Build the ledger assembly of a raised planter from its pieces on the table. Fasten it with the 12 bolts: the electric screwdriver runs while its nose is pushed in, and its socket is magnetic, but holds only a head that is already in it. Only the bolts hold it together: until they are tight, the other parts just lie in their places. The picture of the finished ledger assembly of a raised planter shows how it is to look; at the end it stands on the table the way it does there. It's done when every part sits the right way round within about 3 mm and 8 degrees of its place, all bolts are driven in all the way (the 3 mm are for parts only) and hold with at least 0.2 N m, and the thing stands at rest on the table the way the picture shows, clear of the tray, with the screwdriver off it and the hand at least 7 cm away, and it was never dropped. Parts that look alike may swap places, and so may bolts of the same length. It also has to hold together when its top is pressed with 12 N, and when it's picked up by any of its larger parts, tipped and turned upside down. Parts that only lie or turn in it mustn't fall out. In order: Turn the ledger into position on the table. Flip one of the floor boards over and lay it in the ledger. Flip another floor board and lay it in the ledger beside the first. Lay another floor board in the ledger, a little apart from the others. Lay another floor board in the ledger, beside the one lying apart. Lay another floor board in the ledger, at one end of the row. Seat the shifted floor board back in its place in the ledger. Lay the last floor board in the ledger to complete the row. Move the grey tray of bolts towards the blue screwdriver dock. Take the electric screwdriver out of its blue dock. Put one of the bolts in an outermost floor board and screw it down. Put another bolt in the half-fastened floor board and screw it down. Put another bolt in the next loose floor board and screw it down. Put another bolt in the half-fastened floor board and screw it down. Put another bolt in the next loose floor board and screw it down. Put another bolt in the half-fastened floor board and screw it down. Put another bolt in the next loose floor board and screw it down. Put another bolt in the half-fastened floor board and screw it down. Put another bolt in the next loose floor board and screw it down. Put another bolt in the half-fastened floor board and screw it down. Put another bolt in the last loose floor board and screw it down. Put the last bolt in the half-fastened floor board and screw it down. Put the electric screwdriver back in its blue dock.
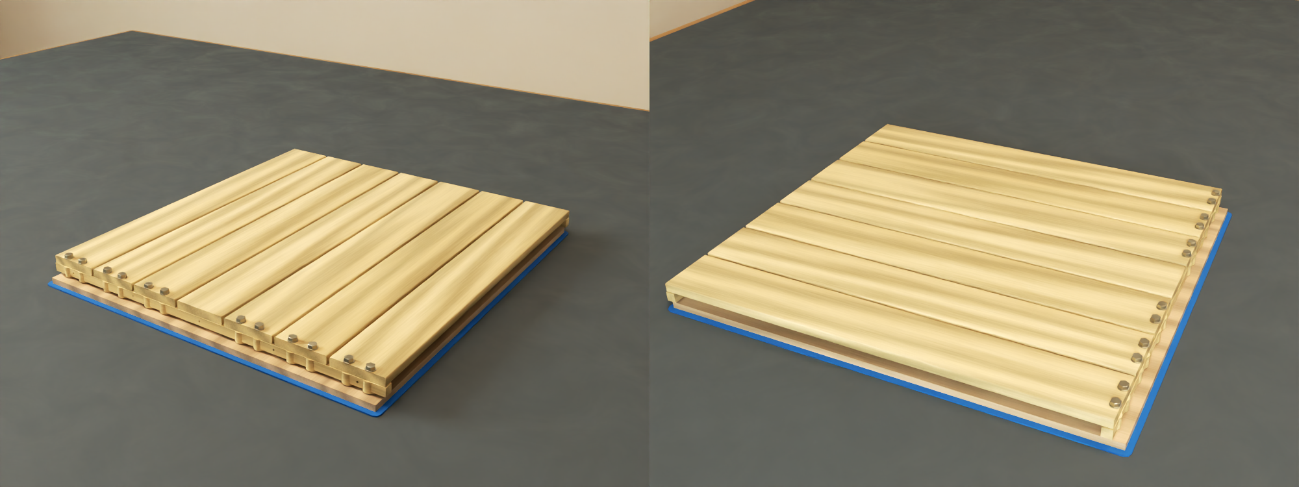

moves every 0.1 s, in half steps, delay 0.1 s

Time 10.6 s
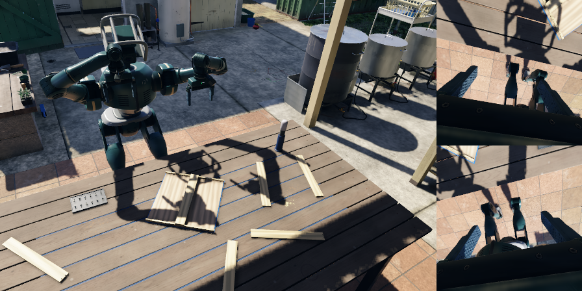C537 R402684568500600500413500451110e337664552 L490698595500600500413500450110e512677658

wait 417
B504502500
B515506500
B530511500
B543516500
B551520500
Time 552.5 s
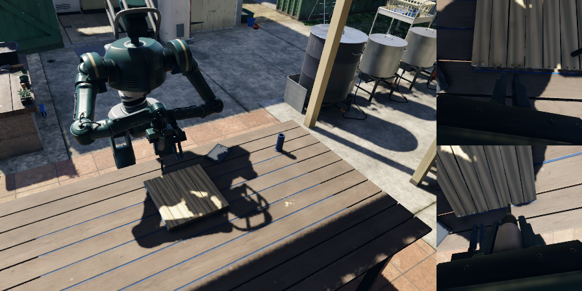C537 R452731534500600499413500450034e380687507 L469757557530584455407517469016e508722630

R572520552 L558498546529562451500
R561518543 L563500547530562450500
R543514530 L561504545533562449500
R527510518 L560506544538560451500
R512506508 L560508544539560452500
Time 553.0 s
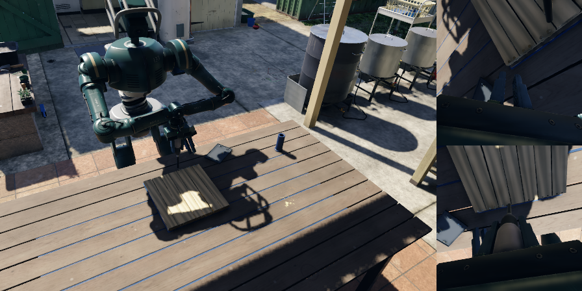C537 R468736545500600499413500450034e398690514 L485757568543580457423557530015e522709633

L561508545539558452504e537448516
R499498502 L560510544542558452500
L560512544545556451505
L560516544548556454500
L560518544548554454500
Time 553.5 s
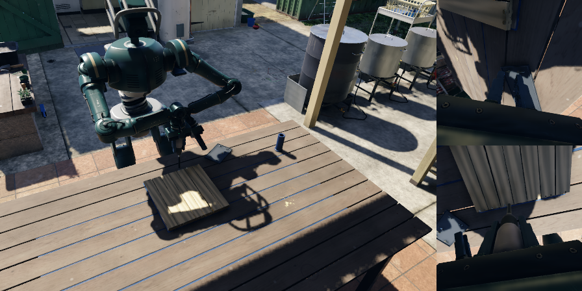C537 R469736545501600499413500450034e400690515 L500760580555574461479557579020e531697638

L560520547551552454500
L558520546552550455500e513470506
L552518540548546460500e508478515
L545516534542538467500e505490525
L530512526530526478500e499500528
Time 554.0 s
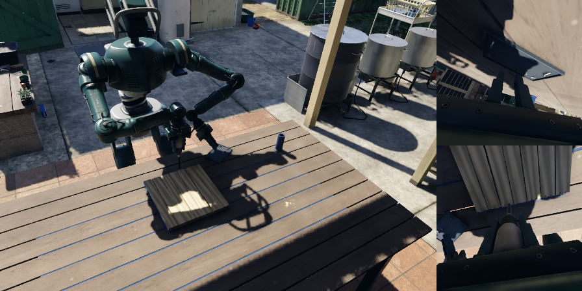C537 R469736545501600499413500450034e400690515 L516765592566566465538511592020e535689643

L519508514519516485500e499504523
L510504506509508492500
hold
hold
hold
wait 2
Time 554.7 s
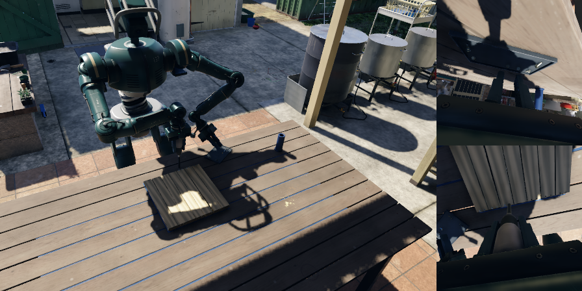C537 R469736545501600499413500450034e400690515 L519766594568565465545501589020e534689646

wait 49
R499502502 L503502497
R498508506 L509506492500500500495
R496514507 L517510486500498500500
R498514506 L520514486
R497510503 L519516485
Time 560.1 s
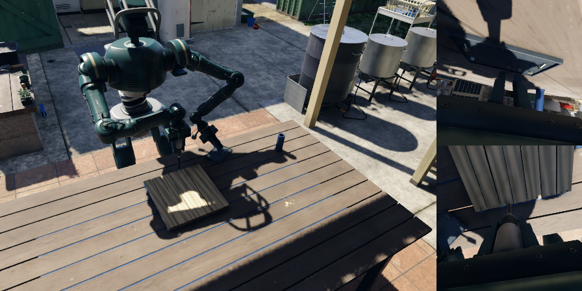C537 R468739546501600499413500450034e400691515 L521768592568565466544501590015e534689646

L515514489
R500502500 L509510492
R500500500 L504506498500500500503
hold
L500502500
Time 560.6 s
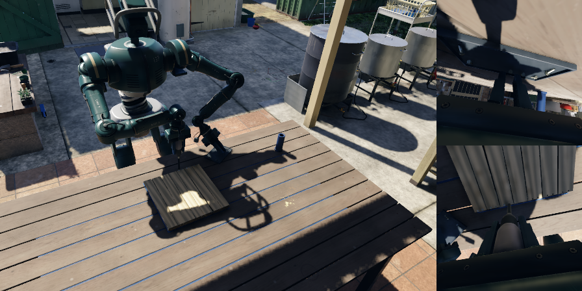C537 R468740547501600499413500450034e399692516 L524771590568565466544501590018e534690645

L500500500500500500496
hold
hold
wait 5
R500502500
R500508500
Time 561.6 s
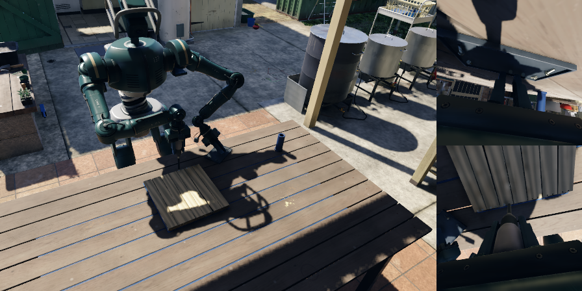C537 R468740547501600499413500450034e399692516 L524771590568565466544501590014e534690645

R500510500
R500510500
R500510500
hold
hold
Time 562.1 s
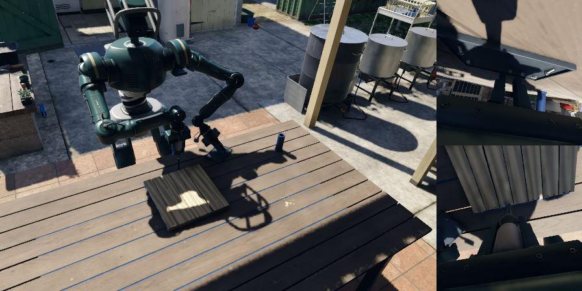C537 R468741546501600499414500450034e399693516 L524770590568565466544501590014e534690645

hold
Re499514507
R500508500 L500502500
L500504500
R500508500 L500504500
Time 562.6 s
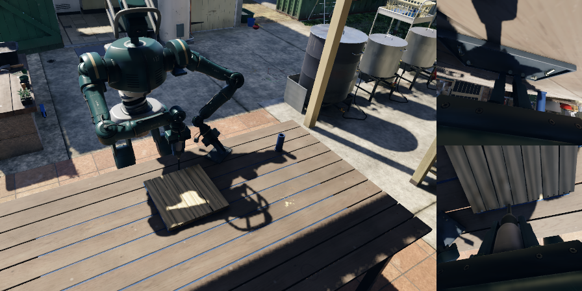C537 R468742546501600499414500450034e399694517 L524771590568565466544501590014e534690645

R500508500 L500506500
R500510500 L502506501
L502506501
L500506500
L500500500
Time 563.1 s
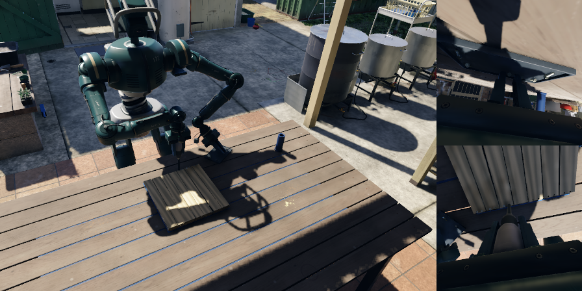C537 R468742546501600499414500450034e399694517 L524772590568565466544501590014e534690644

hold
hold
hold
hold
hold
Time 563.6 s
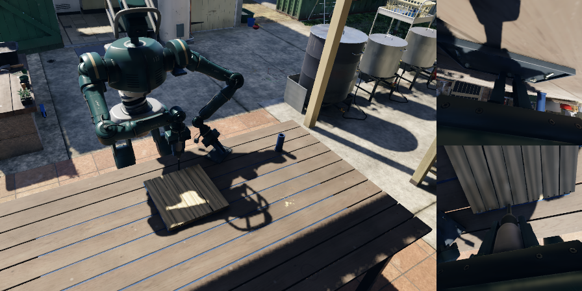C537 R468742546501600499414500450034e399695517 L524772590568565466544501590014e534690644

R500508500
hold
R500508500
R500510500 L500500500500500500486
hold
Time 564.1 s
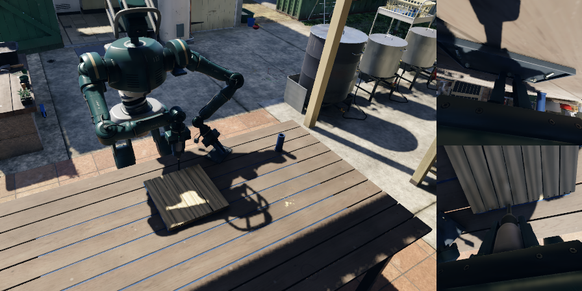C537 R468742546501600499414500450034e399695517 L524772590568565466544501590014e534690644

hold
hold
hold
R500510500
hold
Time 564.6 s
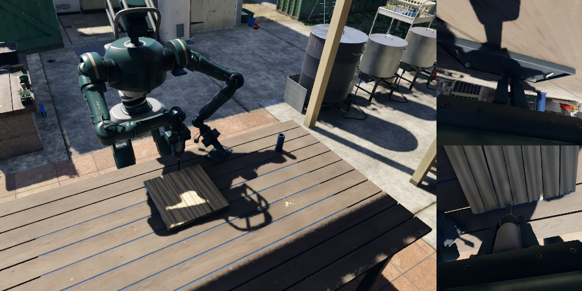C537 R468743546501600499414500450034e399695517 L524772590568565466544501590006e534690644

hold
hold
L500496497
R500510500 L500488497
L500476500
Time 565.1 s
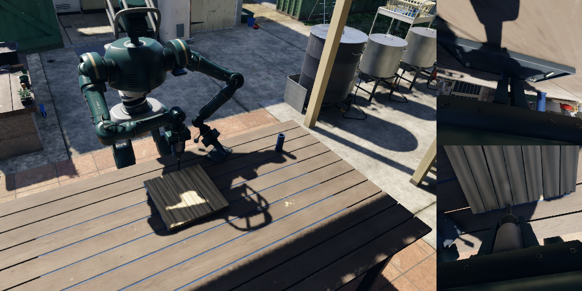C537 R468743546501600499414500450034e399695517 L524771590568565466544501590006e534690644

L497466500497498503500
L493458496491492508500
L485458490480482514500
R500510500 L473462485470472522500
L465470483462464531500
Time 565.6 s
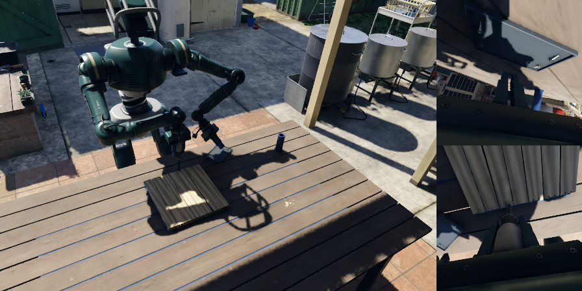C537 R468743546501600499414500450034e399695517 L520761588566567465532517593006e535687648

L459480480456458536500
L456486478452452540500
R500510500500502500500 L452490476449450543500e492518493
L450492475451448545500
L453494475455448546500
